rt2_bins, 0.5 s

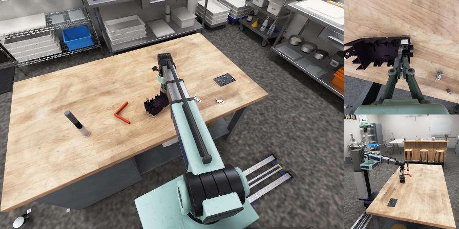R 713 -147 119, -3 5 -100, 35 -94 -6, 4. Base. Camera 20 138 899, 52 -25 -82, -44 -90 0

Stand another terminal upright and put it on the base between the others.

0 127 128 128 127 128 128 216 128 128 128
